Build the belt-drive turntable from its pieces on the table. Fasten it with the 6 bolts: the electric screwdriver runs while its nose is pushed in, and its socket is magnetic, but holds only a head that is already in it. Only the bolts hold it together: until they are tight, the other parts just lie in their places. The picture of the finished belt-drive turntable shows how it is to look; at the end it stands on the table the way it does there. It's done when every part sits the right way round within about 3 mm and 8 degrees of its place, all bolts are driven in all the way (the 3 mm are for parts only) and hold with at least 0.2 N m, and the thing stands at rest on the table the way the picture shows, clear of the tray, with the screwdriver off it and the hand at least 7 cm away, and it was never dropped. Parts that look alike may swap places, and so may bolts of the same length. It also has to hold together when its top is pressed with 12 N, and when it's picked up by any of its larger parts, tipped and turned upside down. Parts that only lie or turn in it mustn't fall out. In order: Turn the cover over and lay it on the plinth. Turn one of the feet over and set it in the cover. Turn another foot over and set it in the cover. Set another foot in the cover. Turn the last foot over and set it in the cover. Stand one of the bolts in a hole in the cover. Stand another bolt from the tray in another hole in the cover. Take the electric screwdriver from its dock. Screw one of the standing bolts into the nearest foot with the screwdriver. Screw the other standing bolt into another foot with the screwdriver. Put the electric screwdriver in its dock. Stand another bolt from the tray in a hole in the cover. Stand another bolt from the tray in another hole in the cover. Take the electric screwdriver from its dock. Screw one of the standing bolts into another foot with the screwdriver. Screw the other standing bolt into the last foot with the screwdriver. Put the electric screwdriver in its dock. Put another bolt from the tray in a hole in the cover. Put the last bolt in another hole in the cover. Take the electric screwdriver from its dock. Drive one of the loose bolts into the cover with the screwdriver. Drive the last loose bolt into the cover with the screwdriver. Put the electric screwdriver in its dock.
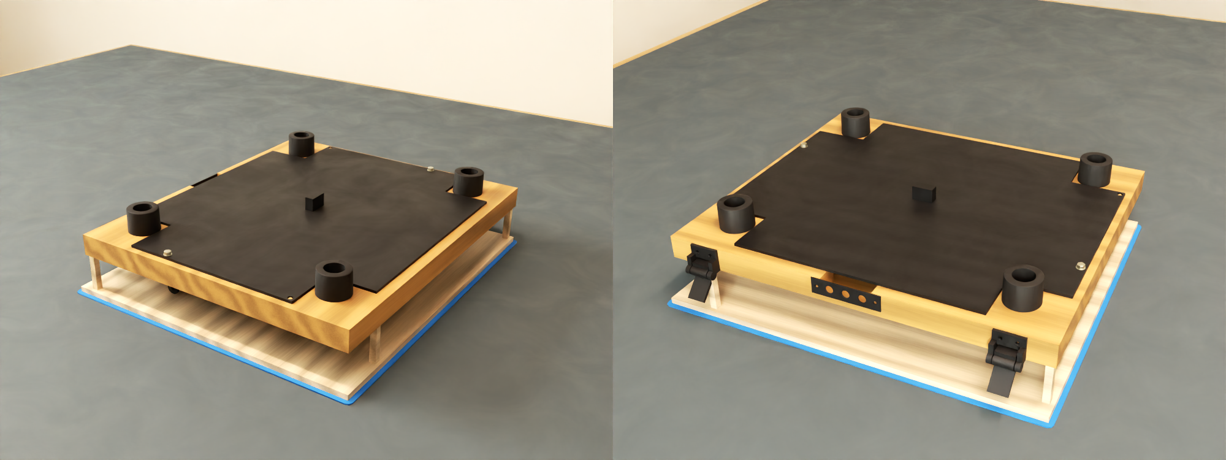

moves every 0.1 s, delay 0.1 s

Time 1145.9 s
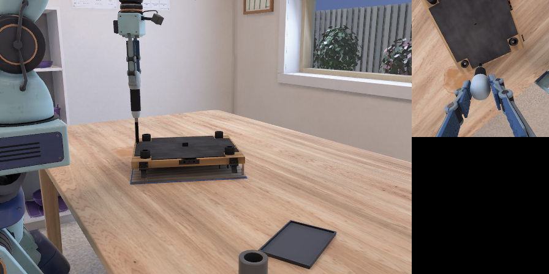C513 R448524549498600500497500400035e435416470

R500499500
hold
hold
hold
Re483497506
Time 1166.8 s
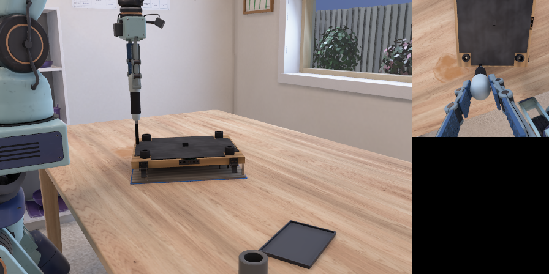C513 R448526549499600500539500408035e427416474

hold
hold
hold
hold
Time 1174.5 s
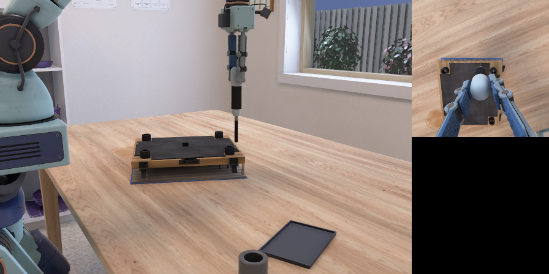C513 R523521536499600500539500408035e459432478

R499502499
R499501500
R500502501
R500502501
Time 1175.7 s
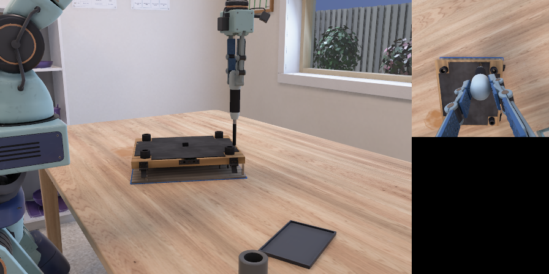C513 R522524537498600499539500408035e460433479

hold
hold
hold
hold
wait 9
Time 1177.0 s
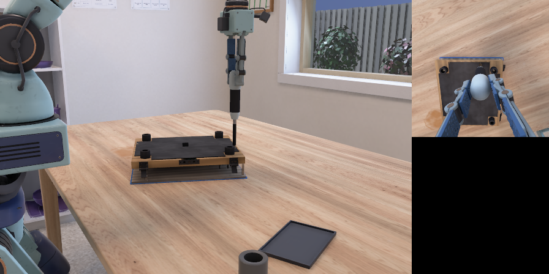C513 R522524537498600499539500408035e460433479

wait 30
R501499500
R502500500
R502500501
R501500502
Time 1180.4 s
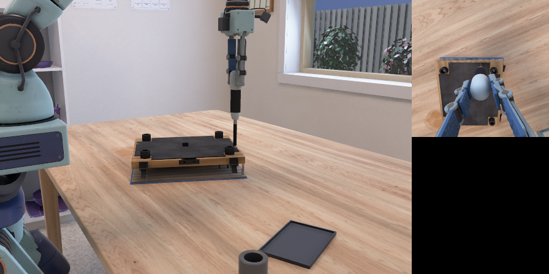C513 R522524537498600499539500408035e460433479

R499500501
R498500499
R499500498
R500500497
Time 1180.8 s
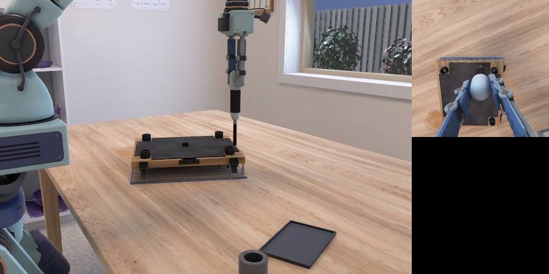C513 R522524537499600500539500408035e460433479

R502500498500500500500
R503500499
R503500501
R501500502
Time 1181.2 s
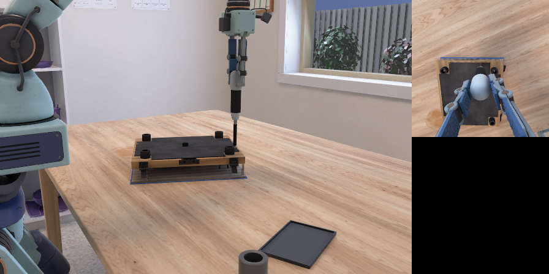C513 R523524536498600500539501408035e460433478

hold
R498498501
R499498500
R500499500
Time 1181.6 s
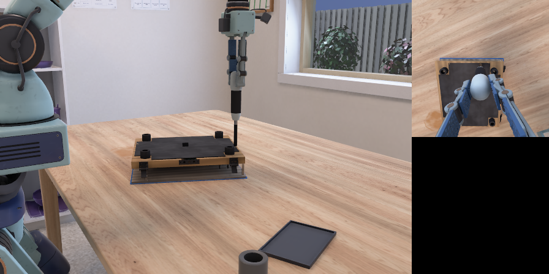C513 R523524537499600499539500408035e460433479

hold
hold
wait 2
Re496499504
hold
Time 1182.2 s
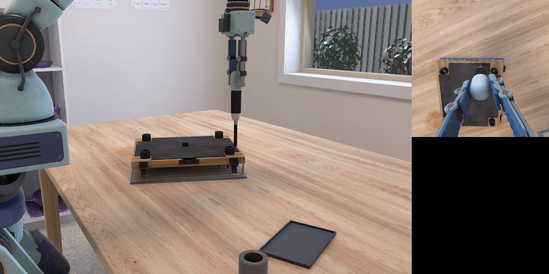C513 R523524537498600499539500408035e460433479

hold
hold
hold
hold
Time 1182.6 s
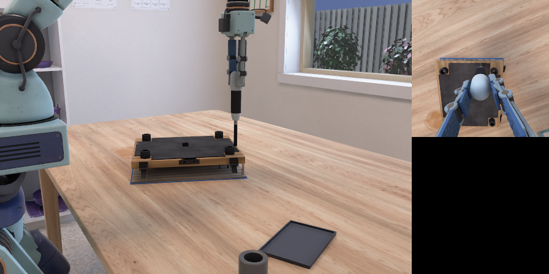C513 R523524537499600499539500408035e459433480

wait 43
R500501500
R500503500
R500505500
R500506500
R500505500
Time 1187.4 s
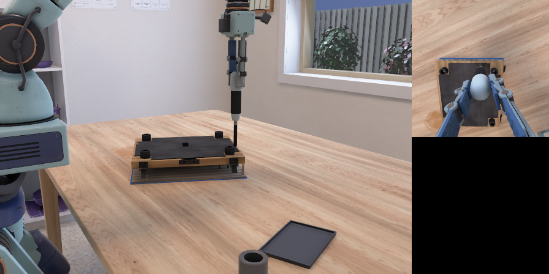C513 R523525537499600499539500408035e459433480

hold
R500505500
hold
R500505500
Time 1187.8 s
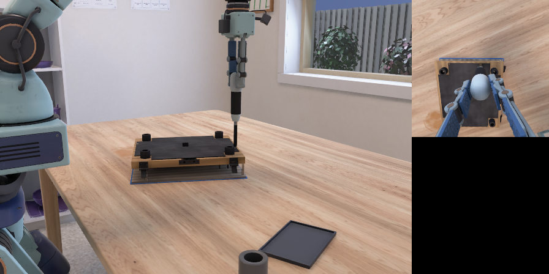C513 R523525537498600500539500408035e460433480

hold
R500505500
hold
R500505500
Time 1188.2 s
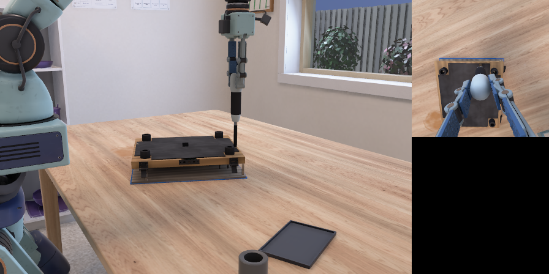C513 R523525537498600500539500408035e460434480

hold
R500506500
hold
hold
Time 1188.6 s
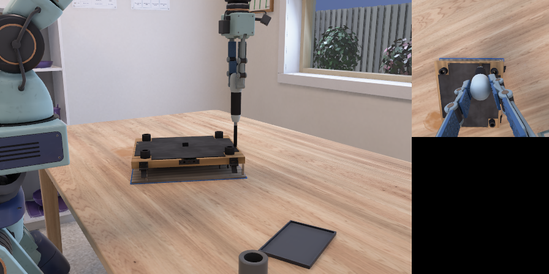C513 R523526537498600499539500408035e460434480

hold
hold
R500505500
hold
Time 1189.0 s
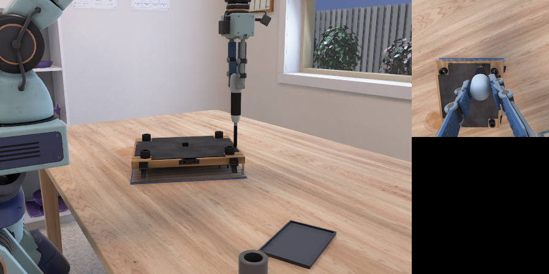C513 R523526537498600499539500408035e460434480

R500506500
hold
R500505500
hold
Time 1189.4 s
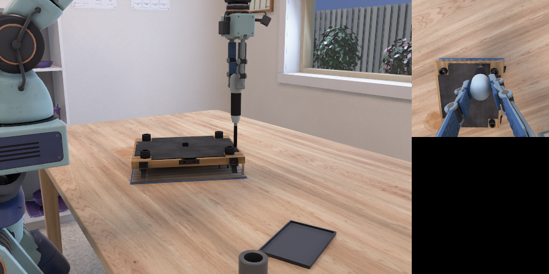C513 R523526537498600499539500408035e460434480

R500505500
hold
R500506500
hold
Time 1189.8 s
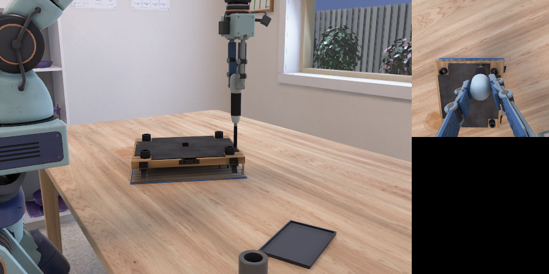C513 R523526537498600499539500408035e460434480

hold
hold
hold
hold
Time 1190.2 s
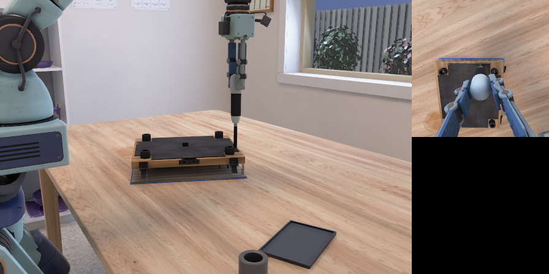C513 R523526537498600499539500408035e460434480

R500506500
hold
hold
hold
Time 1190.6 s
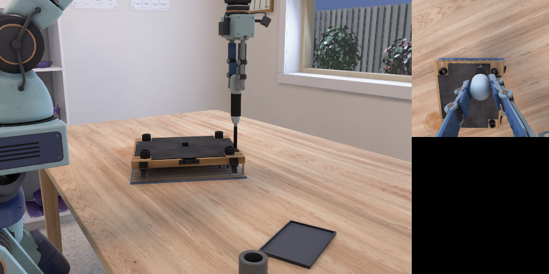C513 R523526537499600499539500408035e460434480

hold
hold
hold
hold
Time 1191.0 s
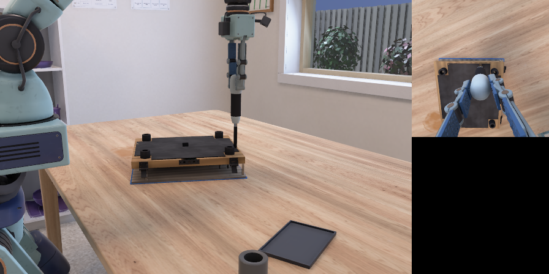C513 R523526537499600500540500408035e460434480

hold
Re495499506
hold
hold
hold
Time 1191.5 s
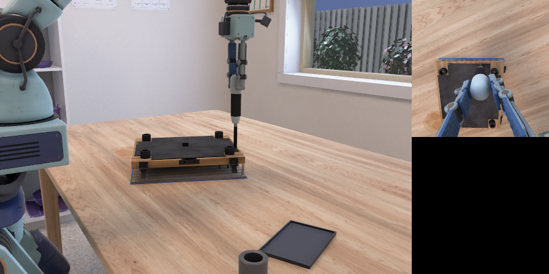C513 R523526537499600500539500408035e459434482

hold
hold
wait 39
R500505500
R500500500
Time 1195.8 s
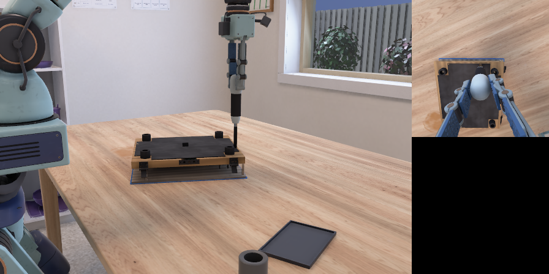C513 R523526537499600500539500408035e459434482

R500492499
R501487493
R502482485
R503484475
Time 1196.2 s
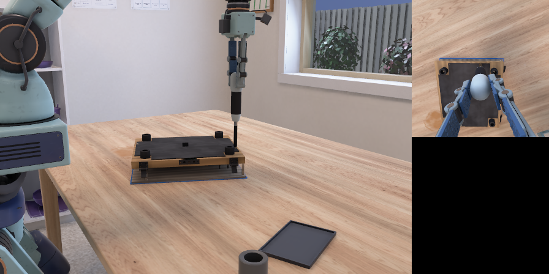C513 R523524536499600500539500408035e458432481

R505488467
R507490459
R509491452
R510493449
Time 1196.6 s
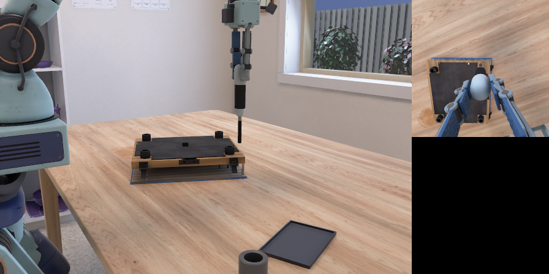C513 R525518522499600500539500408035e455427473

R511494447
R511494446
R509495447
R507496447
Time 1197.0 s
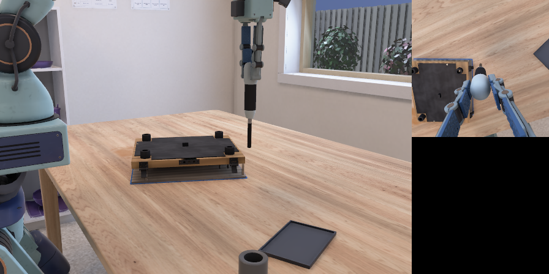C513 R530516499499600500539501408035e453422463

R505496446
R504496446
R503496447
R502496448
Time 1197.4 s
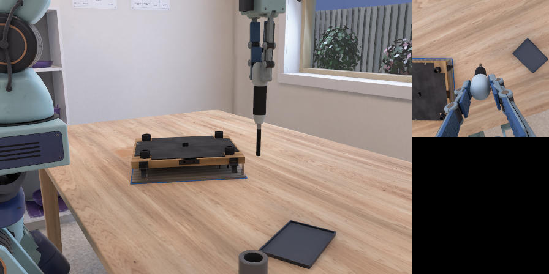C513 R532514475499600500540500408035e451419455

R501496446
R499496446
R500494445
R498494446
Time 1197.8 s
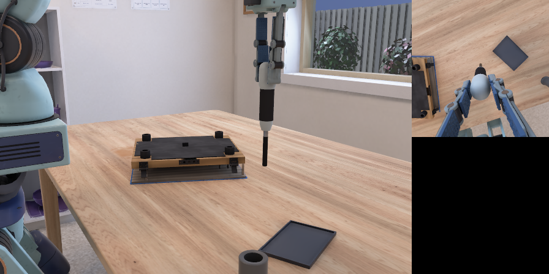C513 R533513451499600500539501408035e449418448

R495496446
R493497449
R493497448
R492497448
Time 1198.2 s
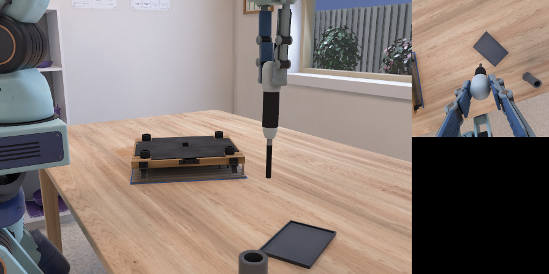C513 R531512428499600500540500408035e448417441

R490497447
R488496448
R487497450
R486498450
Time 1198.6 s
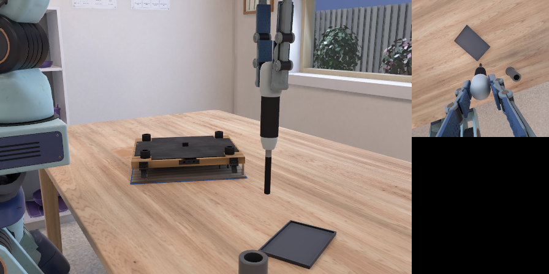C513 R527511405499600500540500408035e448418435

R486498451
R487498452
R490498456
R492498464
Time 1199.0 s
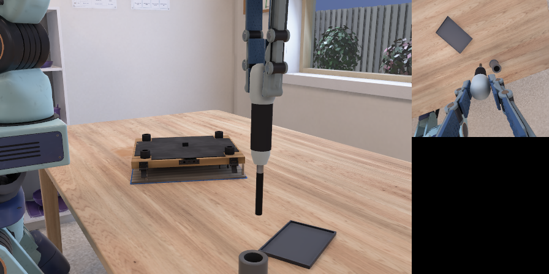C513 R521510383499600500539500408035e449419428

R493500471
R495503479499500499500
R497506487
R499505494
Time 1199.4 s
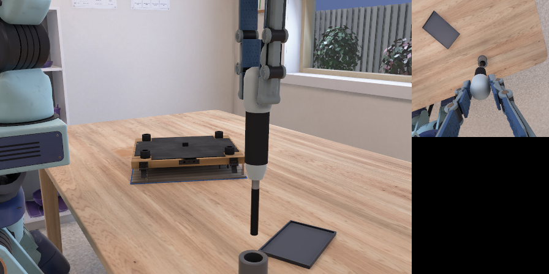C513 R518511369499600500539500408035e451422422

hold
hold
hold
hold
hold
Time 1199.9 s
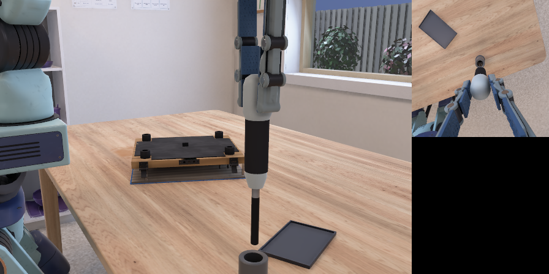C513 R517512368499600499539500408035e451422421

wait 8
R500502500
R500507501
R500513501
R500517500
R499521500
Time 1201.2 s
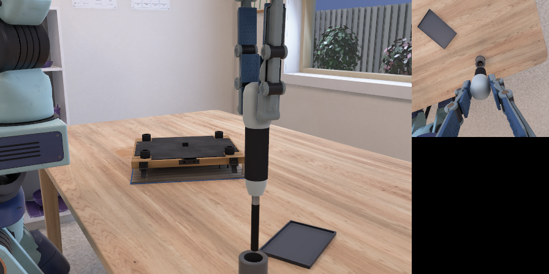C513 R517516368499600499539500408035e452423421

R499525500
R500525500
R500524500
R500520501
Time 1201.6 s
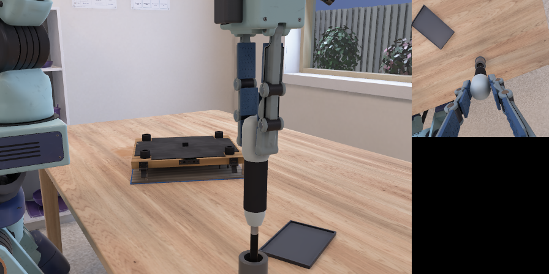C513 R517526368499600499540500408035e455425420

R500518501
R500513501
R500509501
R500504500
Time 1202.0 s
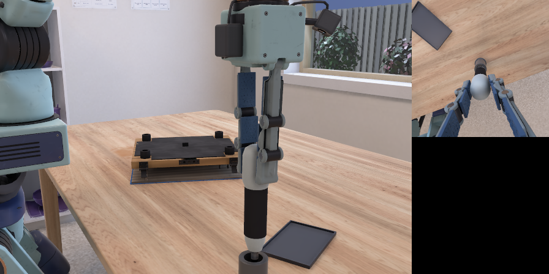C513 R517535368499600499539500408035e457427419

hold
hold
hold
hold
hold
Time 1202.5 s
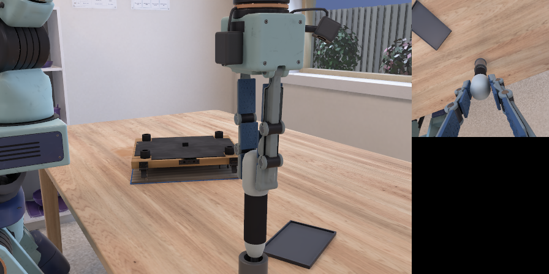C513 R517536368499600499539500408035e458427418

R500500500
R500501501
R500502501
R500502500
R500503500
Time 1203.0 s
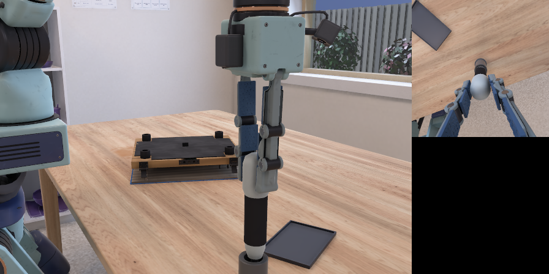C513 R518537369499600499539500408035e458427418

R499503500
R499503500
R499502500
R500502500
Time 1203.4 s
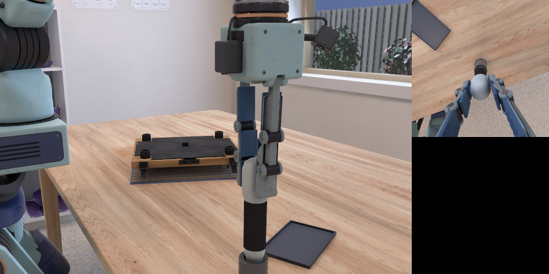C513 R517539368499600499539500408035e458428418

hold
R500500500
hold
R500500500
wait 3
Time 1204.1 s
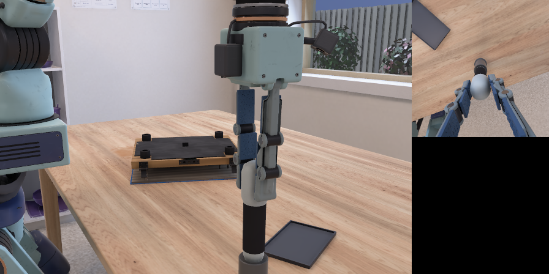C513 R517539368499600499539500408035e459428418

hold
hold
R501500500501500500519
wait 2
R499500501
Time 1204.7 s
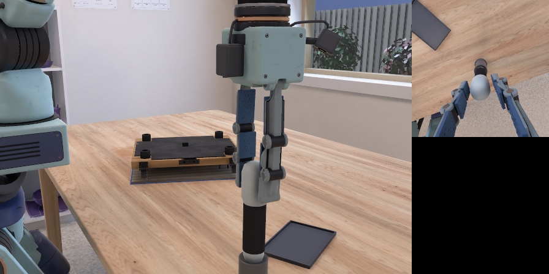C513 R518539368499600500539500408054e459428417

hold
hold
hold
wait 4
R500493500
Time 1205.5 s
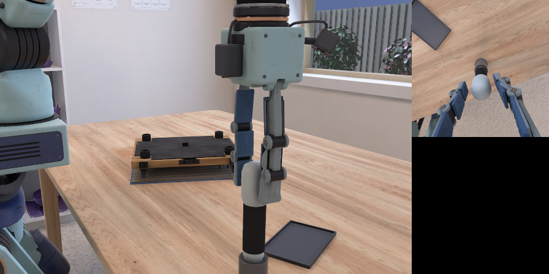C513 R517539369499600500539501408054e459428417

R500482500
R501472499
R501465499
R501465499
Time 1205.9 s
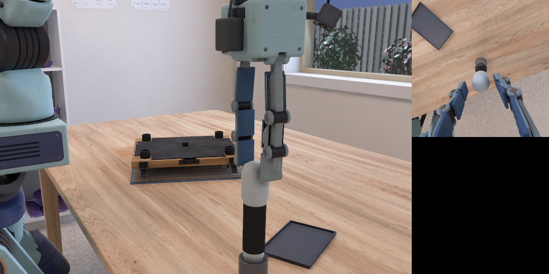C513 R518530368499600500539500408054e457426419

R499470500
R499478501
R499484500
R500491500
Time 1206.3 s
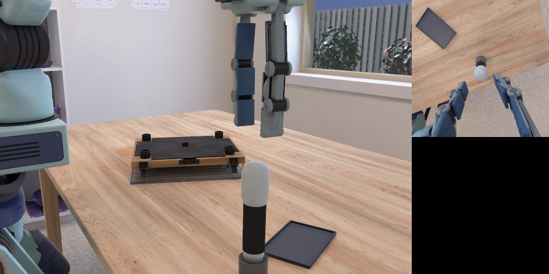C513 R517518368499600500539500408054e453423420

hold
R500500500
hold
hold
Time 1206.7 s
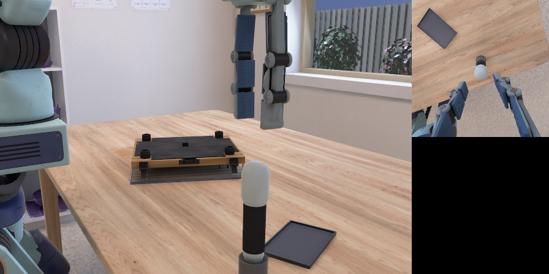C513 R517517368499600500539500408054e452423421

hold
hold
hold
hold
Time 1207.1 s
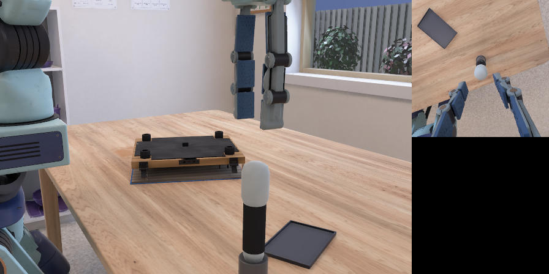C513 R517517368499600500539500408054e452423421

hold
hold
hold
hold
